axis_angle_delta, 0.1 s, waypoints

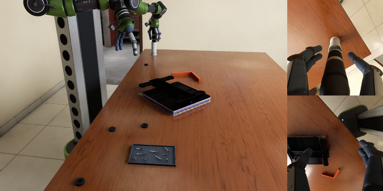R 296 -75 220, 0 0 -100, -96 27 0, 120, tips 0 -69 145, 12 68 147, -12 68 147. L 22 585 126, 0 0 -100, -94 34 0, 66, tips 0 42 145, 12 -41 147, -12 -41 147. Base. Camera 1030 -958 511, -53 73 -42, 81 58 -2

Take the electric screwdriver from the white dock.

right position: 0.1 0.0 0.0; rotation: 0.12 0.21 -0.97 0.9; gripper: 12.1; thumb: 0.0 0.0 0.0; index: 0.0 0.0 0.0; middle: 0.0 0.0 0.0
left position: 0.0 0.0 -0.7; rotation: 0.13 -0.21 -0.97 0.5; gripper: 6.6; thumb: 0.0 0.1 0.0; index: 0.0 0.0 0.0; middle: 0.0 -0.1 0.0
base: 0.0 0.0 0.0
